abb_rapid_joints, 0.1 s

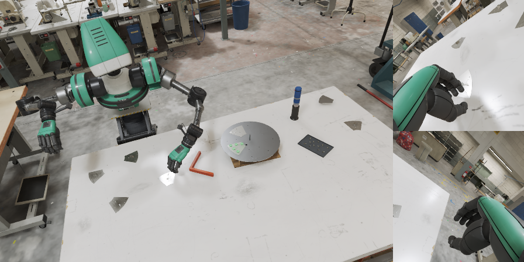R joints 20 88 17 133 60 -63 48, 528 -301 268, 42 0 -91, 91 0 42, 31, tips 15 24 124, 21 70 125, 4 70 125, -12 71 122, -28 73 109. L joints 66 47 -46 79 100 -64 -53, 622 197 34, 8 -20 -98, -39 89 -21, 19, tips 15 -29 124, 21 -64 126, 4 -64 125, -13 -64 122, -28 -66 109. Torso joints 148. Base. Camera 1569 200 1064, -75 11 -66, 25 96 -13
T_ROB_R: MoveAbsJ [20.4,87.8,16.7,132.6,60.2,-63.3,48.4], vmax, fine, tool0;
T_ROB_R: g_MoveTo 30.9;
T_ROB_R: Set_thumb [14.9,23.6,124.5];
T_ROB_R: Set_index [21.0,69.6,125.4];
T_ROB_R: Set_middle [4.1,69.5,125.3];
T_ROB_R: Set_ring [-12.4,70.6,121.7];
T_ROB_R: Set_little [-27.6,72.8,109.2];
T_ROB_L: MoveAbsJ [65.6,47.2,-45.7,79.1,99.8,-64.2,-52.6], vmax, fine, tool0;
T_ROB_L: g_MoveTo 19.5;
T_ROB_L: Set_thumb [15.0,-29.2,124.2];
T_ROB_L: Set_index [21.5,-63.8,125.5];
T_ROB_L: Set_middle [4.2,-63.5,125.3];
T_ROB_L: Set_ring [-12.5,-64.2,121.8];
T_ROB_L: Set_little [-27.6,-66.2,109.4];
Set_torso [148.2];
Set_base [0.0,0.0,0.0];

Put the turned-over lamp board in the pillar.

T_ROB_R: g_MoveTo 30.4;
T_ROB_R: Set_thumb [15.1,23.6,124.5];
T_ROB_R: Set_index [20.9,69.7,125.0];
T_ROB_R: Set_middle [4.1,68.9,124.9];
T_ROB_R: Set_ring [-12.5,70.6,121.8];
T_ROB_R: Set_little [-27.5,73.2,109.3];
T_ROB_L: MoveAbsJ [70.3,46.5,-48.4,79.3,95.2,-68.3,-47.6], vmax, fine, tool0;
T_ROB_L: g_MoveTo 19.7;
T_ROB_L: Set_thumb [15.0,-29.4,124.2];
T_ROB_L: Set_index [21.4,-63.1,125.6];
T_ROB_L: Set_middle [4.2,-63.2,125.2];
T_ROB_L: Set_ring [-12.5,-65.2,121.8];
T_ROB_L: Set_little [-27.5,-66.3,109.4];
Set_base [0.0,-0.1,0.0];
